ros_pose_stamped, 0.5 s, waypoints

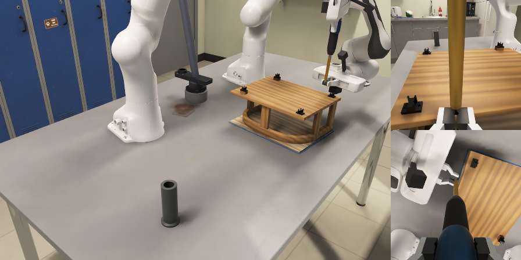R 508 139 364, 1 -1 -100, 18 -98 1, 34. L 510 147 160, -26 -96 0, -96 26 0, 2. Camera 939 -1093 620, -58 67 -47, 76 65 0
right_pose: {position: {x: 0.5078, y: 0.1389, z: 0.3636}, orientation: {x: 0.996, y: 0.092, z: 0.006, w: 0.003}}
right_gripper: {position: 0.0343}
left_pose: {position: {x: 0.5105, y: 0.1471, z: 0.1602}, orientation: {x: 0.430, y: -0.563, z: 0.428, w: 0.562}}
left_gripper: {position: 0.0019}

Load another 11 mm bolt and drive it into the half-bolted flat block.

right_pose: {position: {x: 0.5078, y: 0.1386, z: 0.3654}, orientation: {x: 0.996, y: 0.092, z: 0.007, w: 0.001}}
right_gripper: {position: 0.0003}
left_pose: {position: {x: 0.5103, y: 0.1465, z: 0.1617}, orientation: {x: 0.430, y: -0.563, z: 0.428, w: 0.562}}
left_gripper: {position: 0.0000}
